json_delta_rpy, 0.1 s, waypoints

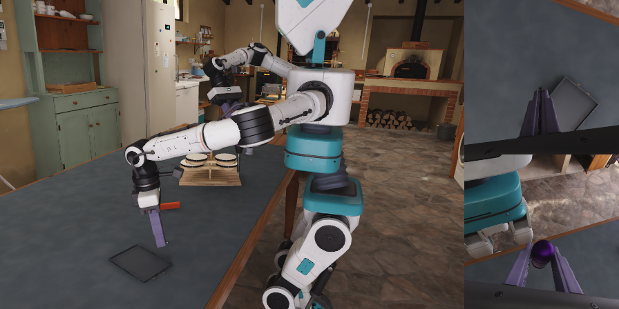R 289 114 1045, -53 30 -79, 49 87 1, 35. L 402 506 803, -14 -8 -99, -45 89 -1, 2. Base. Camera -5 1240 1311, 27 -92 -29, -96 -29 4

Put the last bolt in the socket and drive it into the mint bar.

{"right": {"position": {"x": -0.4, "y": -0.9, "z": 0.0}, "rotation": {"roll": 0.0, "pitch": 0.0, "yaw": 4.8}, "grip": 0.20}, "left": {"position": {"x": -9.6, "y": -30.0, "z": 2.3}, "rotation": {"roll": -2.8, "pitch": 5.3, "yaw": 2.3}, "grip": 0.00}, "base": {"forward": 0.0, "left": -0.1, "turn_left": 0.0}}
